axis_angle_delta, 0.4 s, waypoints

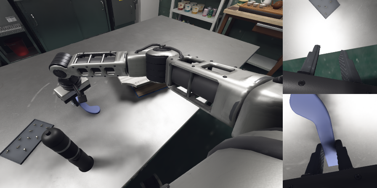R 540 38 793, 20 10 -97, -43 90 0, 23. L 430 350 1070, 0 0 -100, -98 19 0, 38. Base. Head -28 48. Camera 110 -37 1221, 59 -31 -74, -47 -88 0

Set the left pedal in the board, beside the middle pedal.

right position: 0.0 -1.3 6.8; rotation: 0.17 0.14 -0.98 10.3; gripper: 0.0
left position: 0.0 0.0 0.0
base: 0.0 0.0 0.0
head: 0.1 0.0
